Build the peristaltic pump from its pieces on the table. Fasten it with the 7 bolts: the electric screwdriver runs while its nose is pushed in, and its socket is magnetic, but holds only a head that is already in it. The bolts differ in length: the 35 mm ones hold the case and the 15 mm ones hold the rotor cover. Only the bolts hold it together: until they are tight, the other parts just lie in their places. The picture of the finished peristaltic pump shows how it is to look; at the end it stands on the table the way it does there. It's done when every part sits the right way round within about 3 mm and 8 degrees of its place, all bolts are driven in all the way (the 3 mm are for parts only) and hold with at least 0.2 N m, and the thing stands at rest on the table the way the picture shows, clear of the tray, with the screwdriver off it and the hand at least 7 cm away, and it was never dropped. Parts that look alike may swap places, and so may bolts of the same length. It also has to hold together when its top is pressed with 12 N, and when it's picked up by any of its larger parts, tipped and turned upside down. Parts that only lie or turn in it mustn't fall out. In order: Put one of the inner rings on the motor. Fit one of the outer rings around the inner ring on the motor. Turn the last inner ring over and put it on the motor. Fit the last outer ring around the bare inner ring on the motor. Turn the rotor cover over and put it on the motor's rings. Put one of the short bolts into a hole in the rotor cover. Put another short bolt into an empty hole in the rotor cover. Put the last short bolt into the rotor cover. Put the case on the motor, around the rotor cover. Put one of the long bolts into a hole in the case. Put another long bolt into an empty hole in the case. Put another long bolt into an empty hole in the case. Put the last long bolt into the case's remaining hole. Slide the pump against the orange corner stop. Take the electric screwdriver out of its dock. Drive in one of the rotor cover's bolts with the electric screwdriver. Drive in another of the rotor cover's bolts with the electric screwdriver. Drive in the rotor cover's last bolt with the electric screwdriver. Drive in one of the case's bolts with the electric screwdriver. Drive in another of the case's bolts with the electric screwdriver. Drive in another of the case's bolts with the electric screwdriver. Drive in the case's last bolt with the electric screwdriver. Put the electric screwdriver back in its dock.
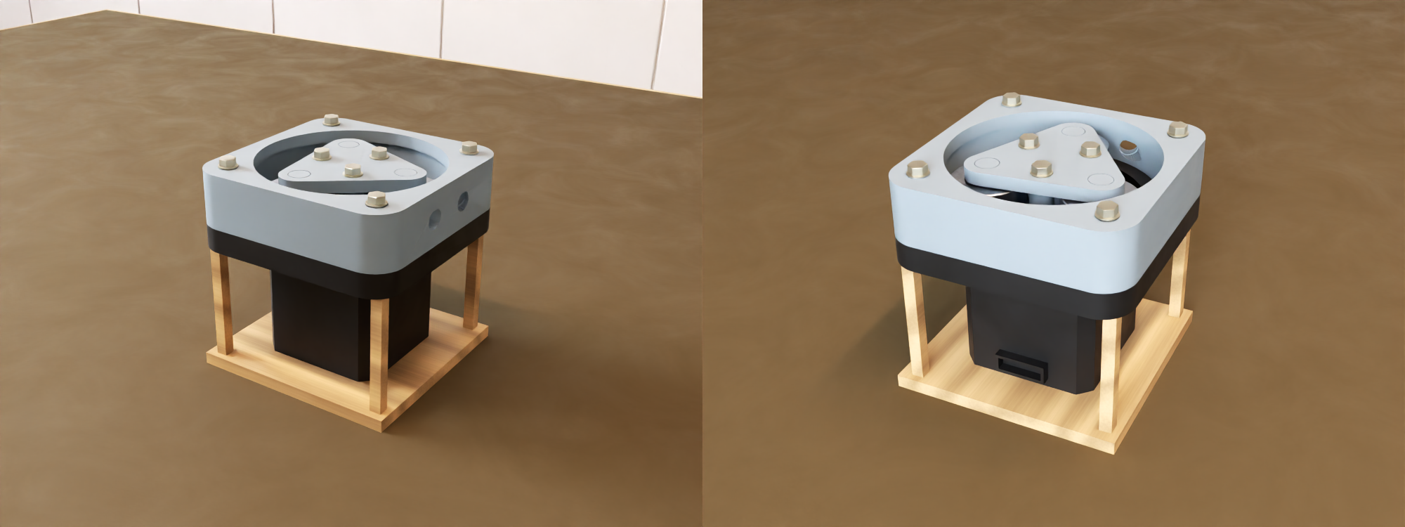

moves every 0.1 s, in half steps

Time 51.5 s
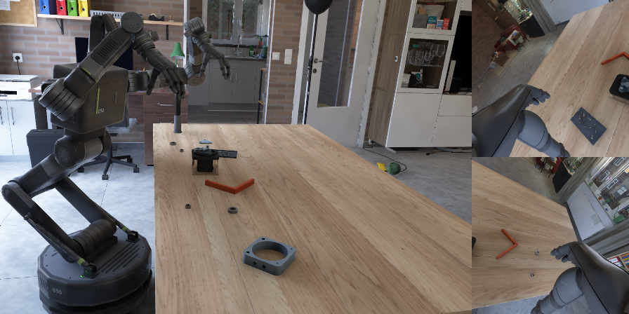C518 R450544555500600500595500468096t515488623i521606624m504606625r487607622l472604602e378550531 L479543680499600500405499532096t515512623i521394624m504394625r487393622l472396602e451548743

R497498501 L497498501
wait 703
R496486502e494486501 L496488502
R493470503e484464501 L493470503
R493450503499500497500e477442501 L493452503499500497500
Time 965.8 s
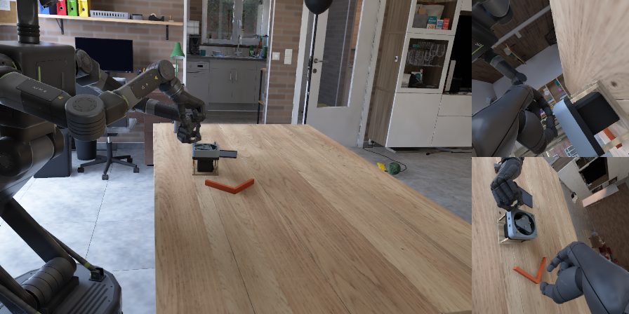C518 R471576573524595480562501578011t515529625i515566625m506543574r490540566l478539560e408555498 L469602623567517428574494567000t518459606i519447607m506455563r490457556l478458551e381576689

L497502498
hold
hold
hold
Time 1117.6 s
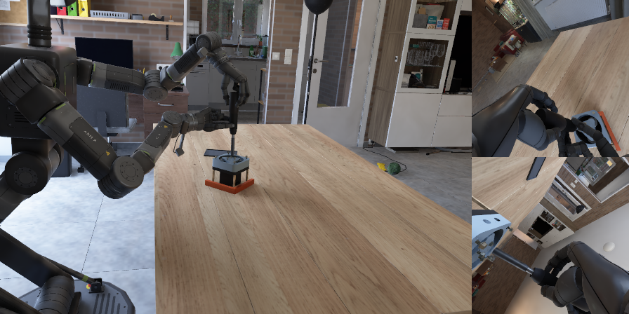C518 R501575588600500496504499600022t511524624i520560624m502561623r490543556l478542551e430594494 L504555587501600501405501530025t514475624i526437625m505434625r490457556l478458551e426549629

Rm502479488
hold
Lt507458481i495522490
Rm497480490
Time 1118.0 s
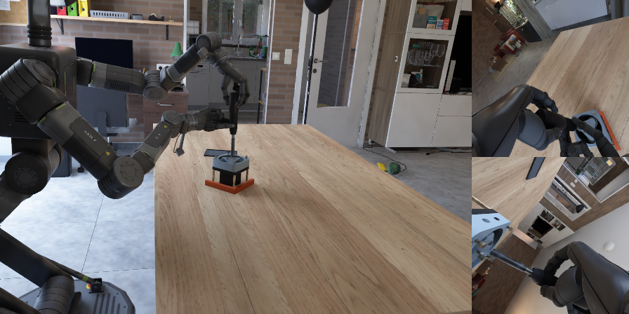C518 R501575588600500496504498600022t513524625i521560624m508561623r490543556l478542551e430594494 L504555587501600501404501529024t514475624i527438625m505434625r490457556l478458551e426550629

hold
Ri499480491 Li493521491
Rt506544481i499481491 Lm500521490
hold
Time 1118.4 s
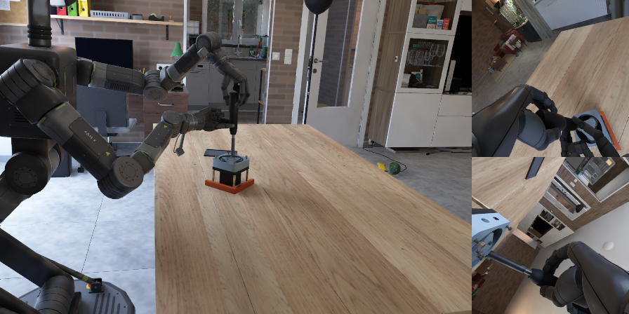C518 R501574588600499496504498600021t513523625i526558624m511560623r490543556l478542551e430594494 L504555587501600501404501529025t514476624i524438625m505434625r490457556l478458551e426550629

Ri496482492m494481489
Ri493484492
Rt506545480 L497496498500500500500
Ri495482492
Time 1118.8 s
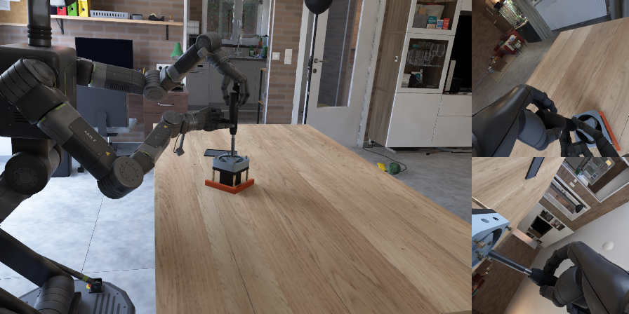C518 R501574588600499496504498600022t514523625i523559624m510560623r490543556l478542551e430594494 L504555587501600501405501530025t514476624i524437625m505434625r490457556l478458551e426550629

Rm494480489
L497496501
Rt507544481
Ri498481491
Rt508544481
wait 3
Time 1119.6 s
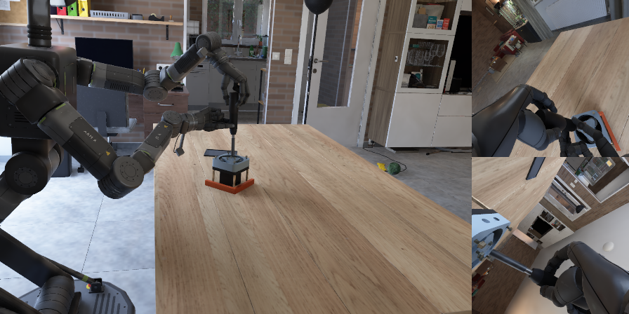C518 R501575588600500496504498600022t513523625i520559624m509560623r490543556l478542551e430594494 L504555587501600501405501530025t514476624i524437625m505434625r490457556l478458551e426550629

hold
Rm496479488
Lt506458481
Rt509544480
Rt510544481i500480491m498480489
hold
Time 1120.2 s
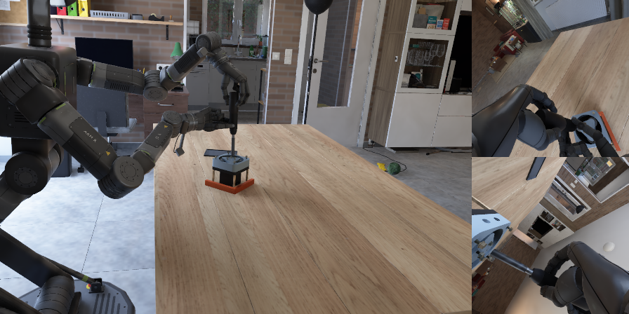C518 R501575588600500496504499600022t512523625i520559624m507560623r490543556l478542551e430594494 L504555587501600501405501530025t514476624i524437625m505434625r490457556l478458551e426550629

hold
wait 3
Li496523490
hold
hold
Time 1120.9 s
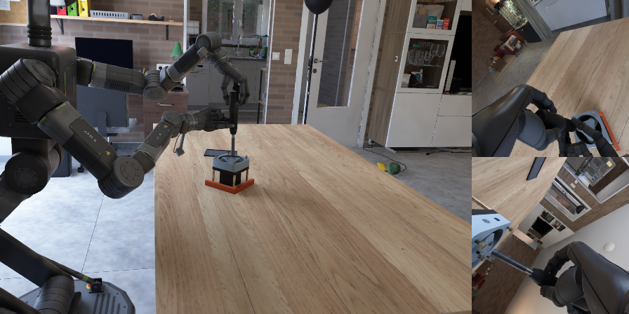C518 R501575588600500496504499600022t512523625i520559624m505560623r490543556l478542551e430594494 L504555587501600501405501530025t514476624i523437625m504434625r490457556l478458551e426550629

hold
Li498523490
hold
Lt506458481
hold
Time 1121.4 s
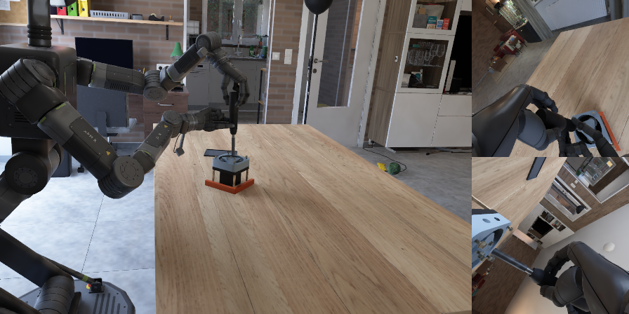C518 R501575588600500496504499600022t513523625i520560624m505560623r490543556l478542551e430594494 L504555587501600501405501530024t514475624i526438625m505434625r490457556l478458551e426550629

hold
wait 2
Li494523490
hold
hold
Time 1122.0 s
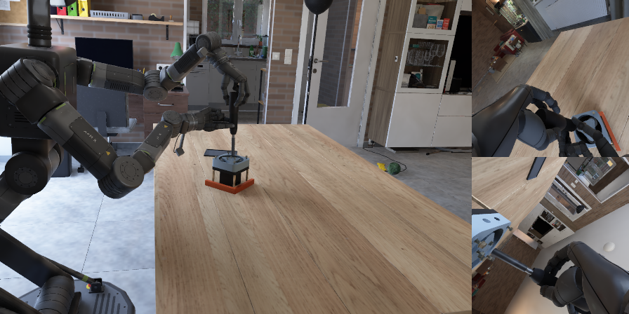C518 R501575588600500496504499600022t513523625i520560624m505560623r490543556l478542551e430594494 L504555587501600501404501530023t514475624i530441624m505434625r490457556l478458551e426550629

Lm501522490
Lt506458481i489518491
Li489519490
Lm497522491
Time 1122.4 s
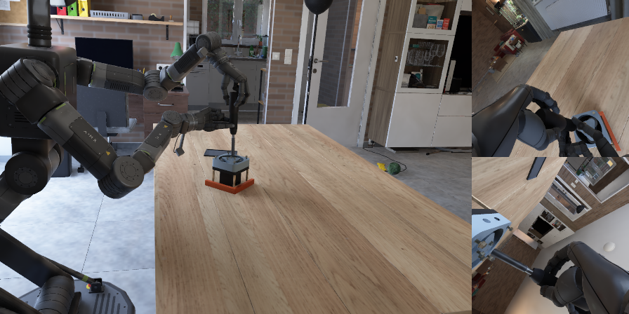C518 R501575588600500496504499600022t512523625i520560624m505560623r490543556l478542551e430594494 L504555587501600501404501530023t513475624i526440624m508433625r490457556l478458551e426550629

Lt508458481i494521490m497522490
Lt512457481i499520491
hold
Li495521490m498523489
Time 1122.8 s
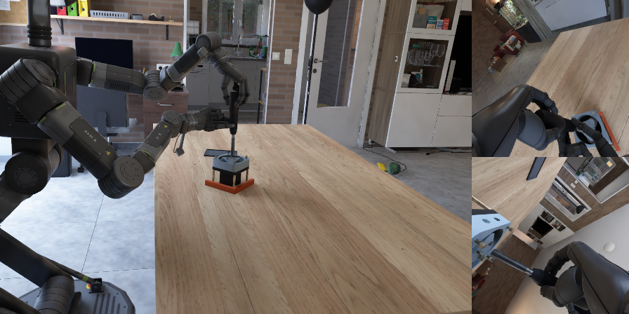C518 R501575588600500496504499600022t512523625i520560624m505560623r490543556l478542551e430594494 L504555587501600501405501530024t512475624i525440624m507433625r490457556l478458550e426550629

hold
hold
Li490517491m499524489
Li490518491
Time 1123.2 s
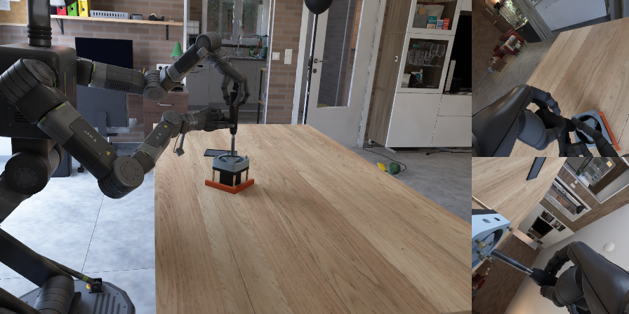C518 R501575588600500496504499600022t512523625i520560624m505560623r490543556l478542551e430594494 L504555587501600501405501530021t513475624i530444623m508433625r490457556l478458550e426550629

Lt510458480m497523489
Li494518491
Lt514458481i499518492m495522490
Lt512458481m499524489
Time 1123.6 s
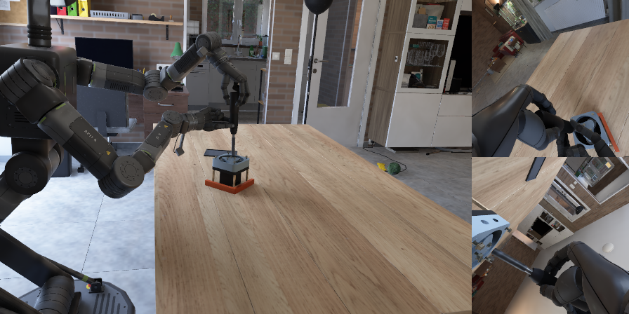C518 R501575589600499497503499600021t514524625i520559624m505560623r490543556l478542551e430594494 L504555586501600500405501531023t514474624i521439624m505433626r490457555l478458550e426550629

Lt510459481i499520491m500524488
Li496520491m500525488
hold
Li497520491m496523489
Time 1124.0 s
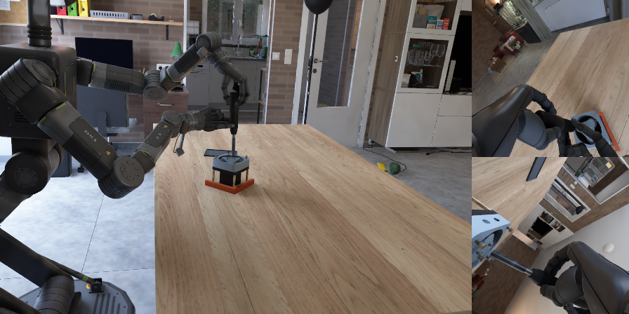C518 R501575589600499497503499600021t513524625i520559624m505561623r490543556l478542551e430594494 L504555587501600500405501531023t514474624i522440624m511433625r490457555l478458550e426550629

Rm500479488 Li499519492m494522490
Lm496523489
Lm499524488
Rm501480489 Li497519491
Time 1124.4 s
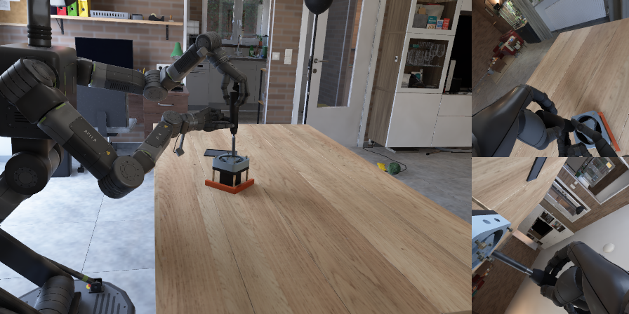C518 R501575588600500497503499600021t512524625i520559624m503561623r490543556l478542551e430594494 L504555587501600500405501531023t515474624i524440624m511433625r490457555l478458550e426550629

Lm494523489
hold
Rt508543481m498478487
Ri500482491 Lm497524488
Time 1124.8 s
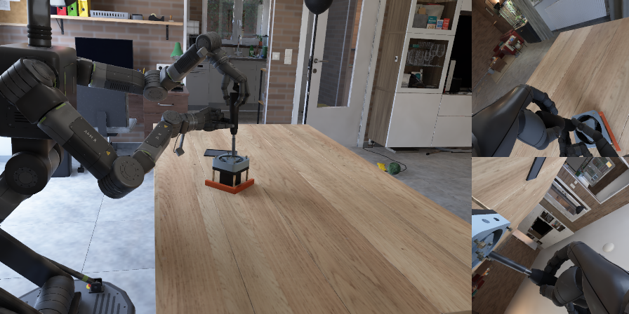C518 R501575588600499497503499600021t514524625i521559624m507560623r490543556l478542551e430594494 L504555587501600501405501530022t515474624i525441624m507433625r490457555l478458550e426550629

hold
Ri498484493m498479488
Ri496488495 Lm505524488
hold
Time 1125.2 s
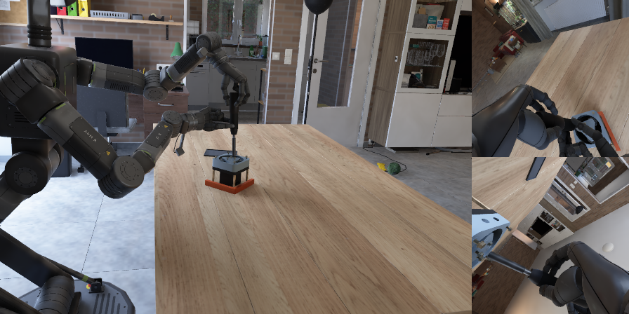C518 R501575588600499497503499600021t514523625i523558623m507560622r490543556l478542551e430594494 L504555587501600501405501530021t516474624i525442623m498435624r490457555l478458550e426550629

Ri497485494 Lt507459480
Ri497486494 Lt506458480
hold
Ri498485494 Lt505459481m506524488
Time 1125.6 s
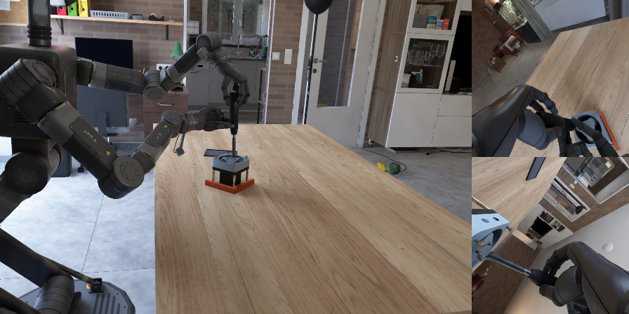C518 R501574588600499497503499600021t514523625i524558623m507560622r490543556l478542551e430594494 L504555587501600501405501531021t516474624i525442623m499435625r490457555l478458550e426550629

Lm506524487
Li495518492m503524488
Ri496485493m497478487 Lm498522490
Ri496486494 Lm496521490
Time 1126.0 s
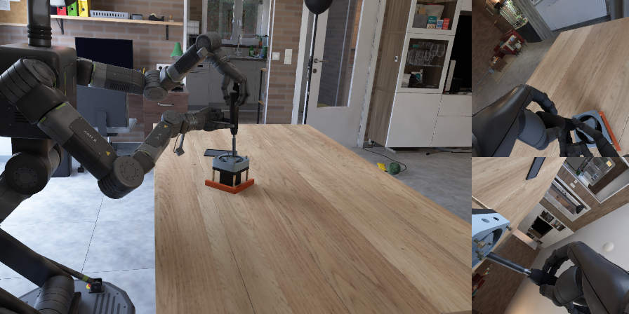C518 R501574588600499496504499600021t514524625i525558624m508561623r490543556l478542551e430594494 L504555587501600501405501530022t514475624i523441624m509433625r490457555l478458550e426550629

Li496517492
Lm497523490
Ri496485494 Li498518493
Rt508542481 Li498518493m498523489
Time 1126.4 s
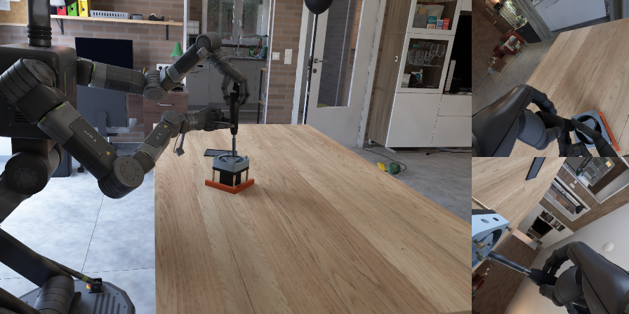C518 R501575588600499497503499600021t515524625i524559624m507561623r490543556l478542551e430594494 L504555587501600500405501530022t514474624i523441624m506433625r490457555l478458550e426550629

Ri496485493 Lm499524488
Li497517492
Ri497484493 Lm497523489
hold
hold
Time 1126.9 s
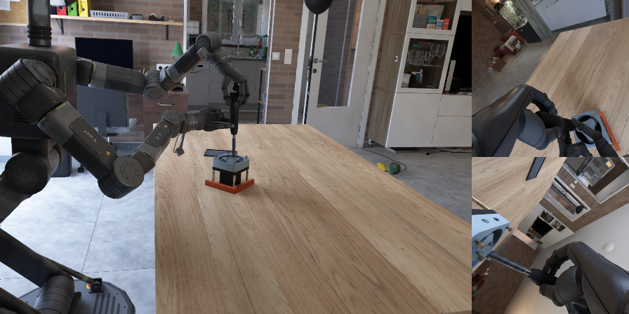C518 R501575588600499497503499600020t515524625i525559624m507561623r490543556l478542551e430594494 L504555587501600500405501530022t514474624i523441624m504433625r490457555l478458550e426550629

Lm501525488
hold
Lt506459481m499524488
Lm495522490
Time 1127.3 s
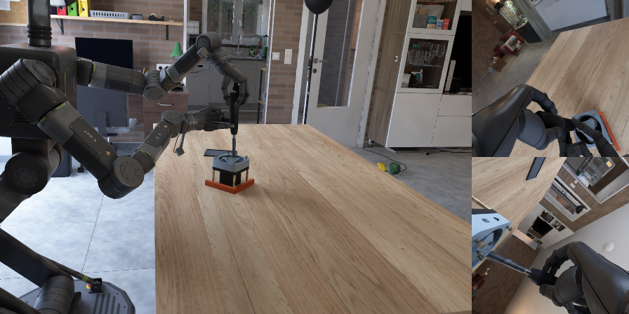C518 R501575588600499496504499600020t515525625i525559624m508561623r490543556l478542551e430594494 L504555587501600500405501530022t515475624i524441624m510433625r490457555l478458550e426550629

Lm497523489
Li497516493m500525488
Lm499524488
Lm496523489
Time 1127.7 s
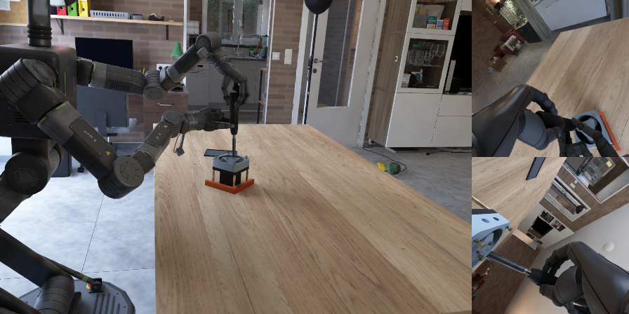C518 R501575588600499496504499600020t515525625i525559624m508561623r490543556l478542551e430594494 L504555587501600501405501530022t514475624i524441624m510433625r490457555l478458550e426550629

Rt509542482 Lm495523489
Lt507459481
Lm500525487
hold
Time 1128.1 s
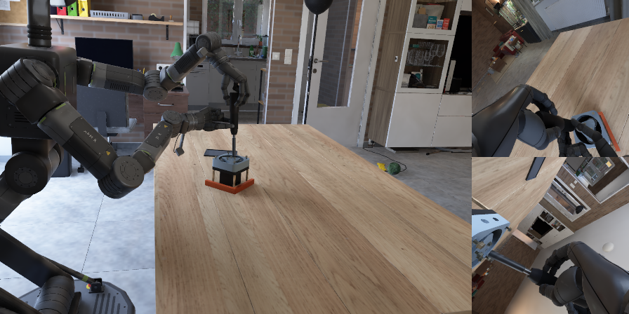C518 R501574588600499497503499600020t515524625i525559624m508561623r490543556l478542551e430594494 L504555587501600500405501530022t514474624i524441624m506433625r490457555l478458550e426550629

Lt506459481m499524488
hold
Rm497477486
Lm502525487
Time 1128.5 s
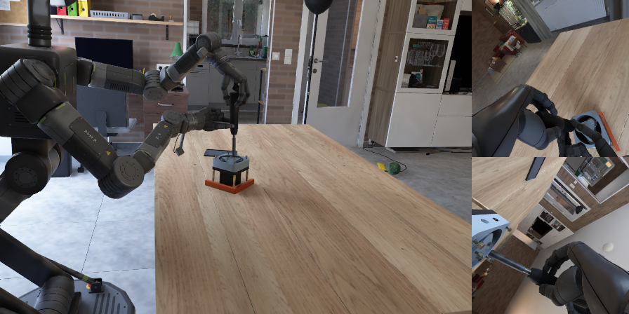C518 R501574589600499497503499600020t516524625i525559624m507561623r490543556l478542551e430594494 L504555587501600500405501530022t515474624i523441624m502433625r490457555l478458550e426550629

hold
Lm504525487
Lt505459481m505525487
hold
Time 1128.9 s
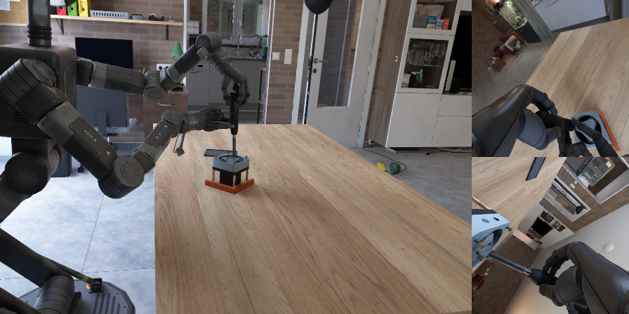C518 R501575588600499497503499600020t515524625i525559624m507561623r490543556l478542551e430594494 L504555587501600500405501530022t515475624i524441624m507433625r490457555l478458550e426550629

Lm499524489
Lm497523489
Lm495522490
hold
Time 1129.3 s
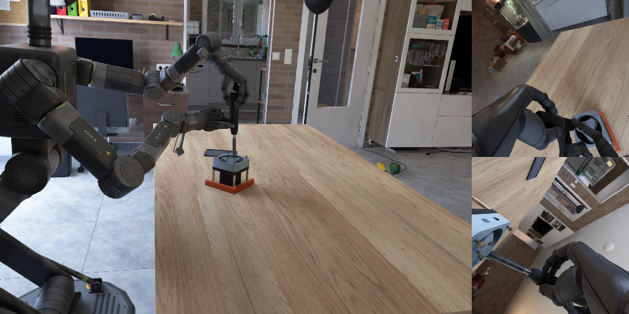C518 R501575588600499496504499600020t515525625i525559624m507561623r490543556l478542551e430594494 L504555587501600501404501530022t514475624i524442624m512434625r490457555l478458550e426550629

hold
Lt506459481m496524489
Li497515494
hold
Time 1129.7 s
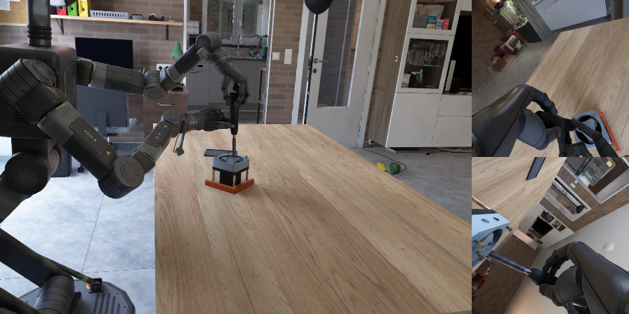C518 R501575588600500496504499600020t515525625i525559624m507561623r490543556l478542551e430594494 L504555587501600501405501530022t514474624i524441624m510433625r490457555l478458550e426550629

hold
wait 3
Lt507459481m495524488
hold
hold
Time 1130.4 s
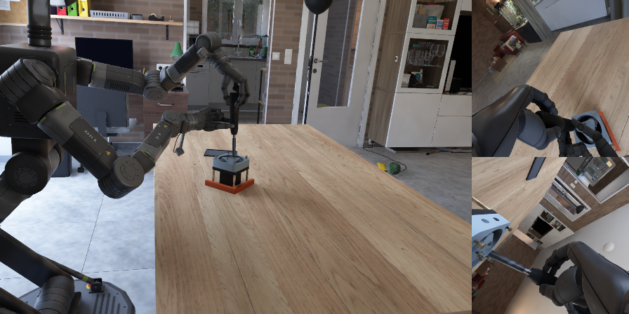C518 R501575588600500496504499600020t515525625i525559624m507561623r490543556l478542551e430594494 L504555587501600500405501530022t515474624i524441624m505433625r490457555l478458550e426550629

Lm500525487
hold
hold
Lt505459481m505525487
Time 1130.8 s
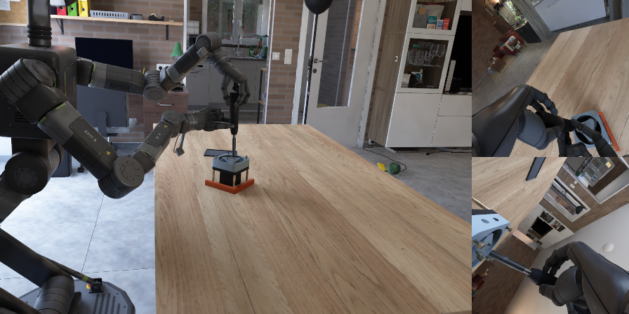C518 R501575589600499497503499600020t516524625i525558624m507561623r490543556l478542551e430594494 L504555587501600500405501530021t515474624i524441624m499434624r490457555l478458550e426550629

hold
hold
Lm496523489
hold
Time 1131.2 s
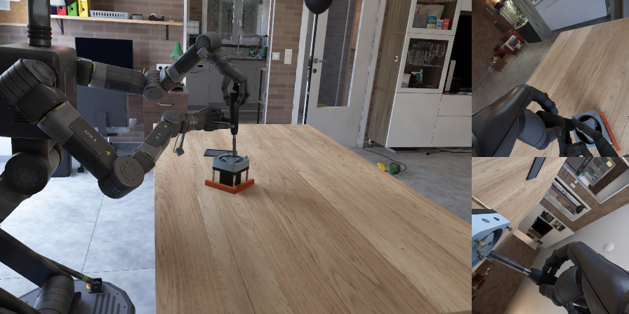C518 R501575588600499496504499600020t515525625i525559624m507561623r490543556l478542551e430594494 L504555587501600501405501530022t516474624i525441624m509433625r490457555l478458550e426550629

hold
Lm499525488
hold
hold
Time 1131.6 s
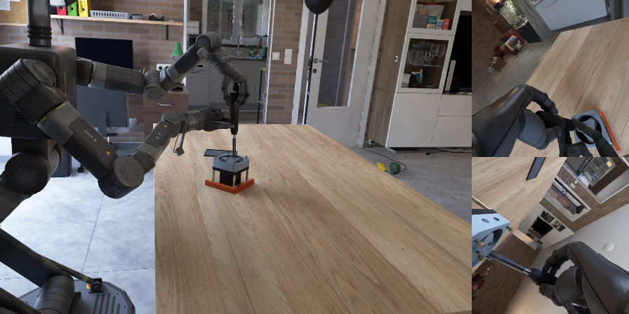C518 R501575588600499496504499600020t515525625i525559624m507561623r490543556l478542551e430594494 L504555587501600501405501530022t515474624i525441624m509433625r490457555l478458550e426550629

Lm495523489
hold
Ri496483492 Lm495524489
Rm498477485
hold
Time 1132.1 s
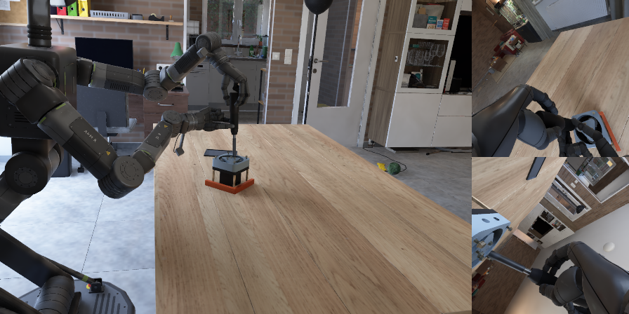C518 R501575588600500496504499600020t515525625i525559624m507561623r490543556l478542551e430594494 L504555587501600501404501530022t515474624i525441624m511433625r490457555l478458550e426550629

Li496514494
Rm499477486
hold
Lm494524488
hold
Rm499477485 Lt506459480
Lm493525488
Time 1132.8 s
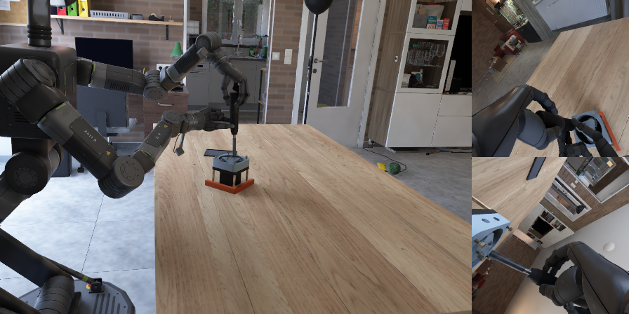C518 R501575588600500496504499600020t515525625i525559624m506561623r490543556l478542551e430594494 L504555587501600501404501530022t515474624i525441624m512433625r490457555l478458550e426550629

hold
Lt506459481
Ri496485493m499478487 Lt505460481m506524488
Rt509543481
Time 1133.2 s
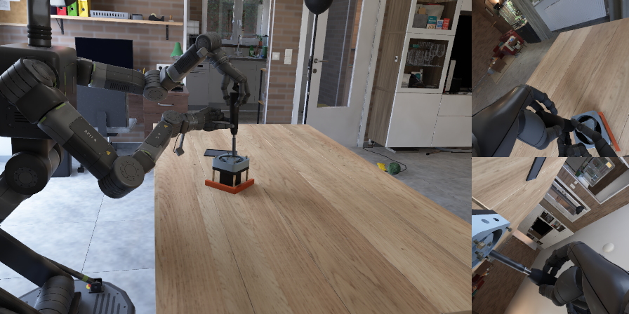C518 R501575589600499497503499600020t515524625i525558623m506560622r490543556l478542551e430593494 L504555586501600500405501530021t516473624i524441624m498435624r490457555l478458550e426550629

Lt504460481
Lt503460481
Rt508543481i496484493 Li497516494
hold
Lt502460481i497516493m506525487
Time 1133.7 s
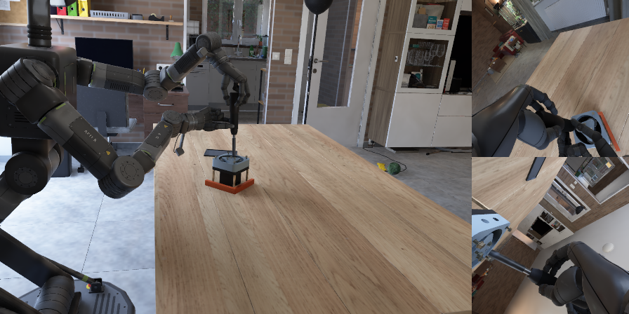C518 R501574589600499497503499600020t516524625i524558623m507560622r490543556l478542551e430594494 L504555587501600500405501531021t516473624i524441624m498434624r490457555l478458550e426550629

hold
Lm503525487
Rt508541482i497482492m498477485 Li496515494m496524489
Rm498476485 Li496514494
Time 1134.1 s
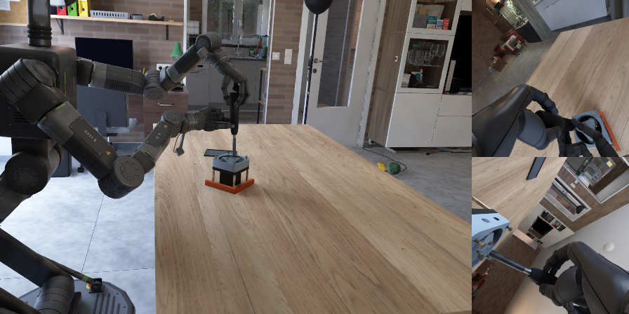C518 R501575588600499496504499600020t516525625i524559624m507561623r490543556l478542551e430594494 L504555587501600501405501530022t515474624i525442624m509433625r490457555l478458550e426550629

hold
Rt507541482 Lm502526487
Ri496483492 Lm504526487
Rt506535487i497485494m498481489 L498496503t501465486i497512496m503522490
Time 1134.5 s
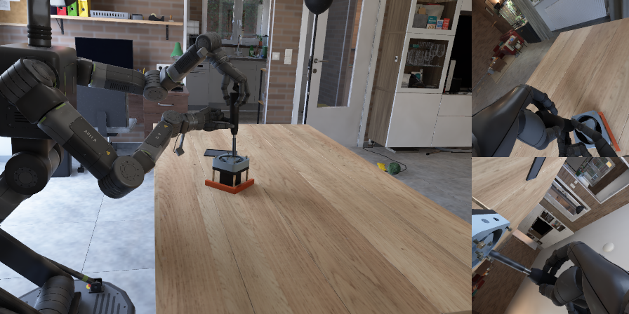C518 R501575588600499497503499600020t516525625i524559624m507561623r490543556l478542551e430594494 L504555587501600500405501530022t515473624i524441624m504432625r490457555l478458550e426550629

R501492496t506530490i497488495m498483490 L498494503t500470489i497509497m501519492
R501490496t504527492i498490496m497484492 L498490503t499474491i498508497m501518493
R501484496t504525493i498491497m497486493 L497484501t499476492i498506498m502516494
R501480496t506523493i499492497m500488494 L497484501t500477493i499505498m501515494
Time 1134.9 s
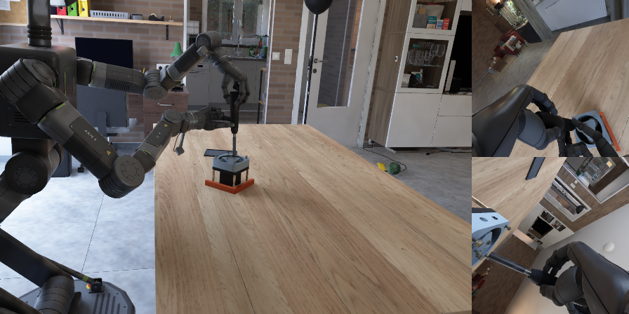C518 R501573588600499496504499600021t514524625i524559624m506562623r490543556l478542551e431593494 L504554587501600501405501530023t514475624i524441624m506433625r490457555l478458550e426549629

R501480496t506522494m500486493 L497484501t500478493i499504498m500516493
R499484497t504521494i498492497 L497488501t500479494m499515494
Rt504520495i498492497m499486493 Li499503499
Rt504519495 Lt500480494
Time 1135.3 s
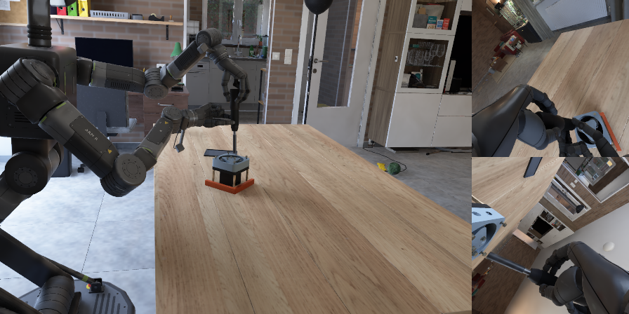C518 R501571588600500496504499600021t515525625i525560624m507562623r490543556l478542551e431592494 L504552587501600501405501530023t513475624i524441624m506432625r490457555l478458550e426547628

Ri498493497m499487494
Lt500481494
Rt504519495
Li499503499
hold
hold
hold
Lt500481495
Rt503519495
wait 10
Li499502499
hold
hold
Li499502500
hold
hold
hold
Lt501481494
hold
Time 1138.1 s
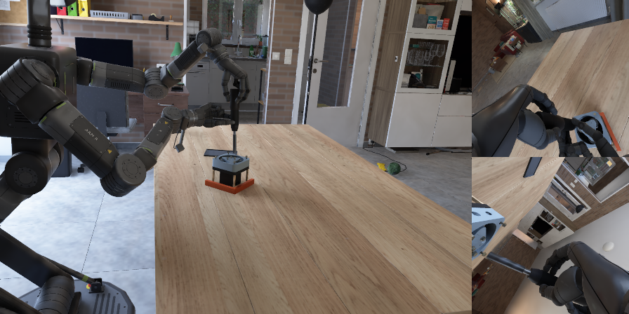C518 R501571588600500496504499600021t515525625i524560624m507562623r490543556l478542551e431592494 L504552587501600501405501530024t514475624i523440624m506432625r490457555l478458550e426547628

hold
hold
hold
Rt502519495
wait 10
R499496497t502512497i499496498m499492496 L497496501
Rt500503500i500499500m500498500 Lt500481495
Rt500499500i500501500m500501500
Rt500499500i500501500m500502500
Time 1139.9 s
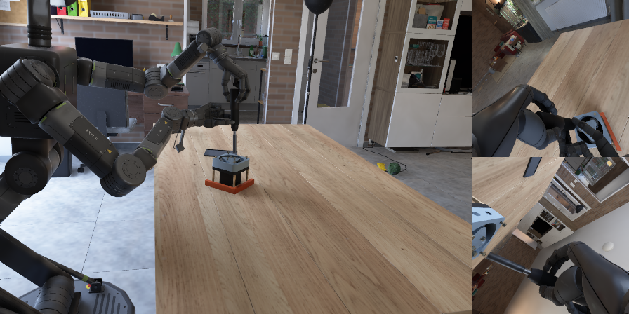C518 R501571588600499496504499600024t515523625i524561624m507562623r490543556l478542551e431592494 L504552587501600501405501530024t514475624i523440624m506432625r490457555l478458550e426547628

Rt500498500i500502500m500502500
Rt500498500i500502500m500502500
Rt500495500i500509501m500507501r500499502l500499501
Rt501495500i500513501m500512502r500499504l501497503 L497496498
